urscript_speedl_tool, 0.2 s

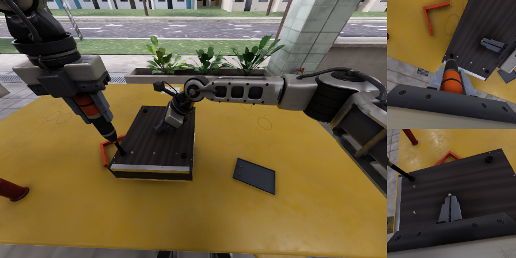R -123 331 333, -64 77 3, 4 0 100, 2. L -222 191 232, 0 100 1, 99 0 17, 34. Base. Head 0 45. Camera 485, 0 71 71, 100 0 0

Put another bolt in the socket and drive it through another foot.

speedl(in_tool([0.000, 0.000, 0.000, 0.00, 0.00, 0.00]), a=5) # right
rq_move(254) # right
speedl(in_tool([0.000, 0.000, 0.000, 0.00, 0.00, 0.00]), a=5) # left
rq_move(200) # left
set_base([0.000, 0.000, 0.00])
set_head([0.00, 0.00])
